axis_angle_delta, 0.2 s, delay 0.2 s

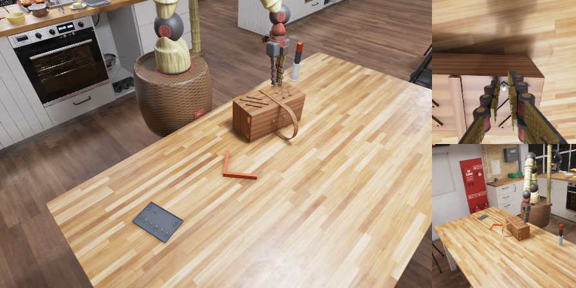R 429 280 942, 9 -2 -100, 13 99 -1, 13. Base. Camera 1090 -684 1587, -55 49 -67, 68 73 -2

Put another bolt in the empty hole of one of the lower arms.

position: 0.3 -4.1 2.2; rotation: -0.08 0.13 0.99 5.6; gripper: 1.7
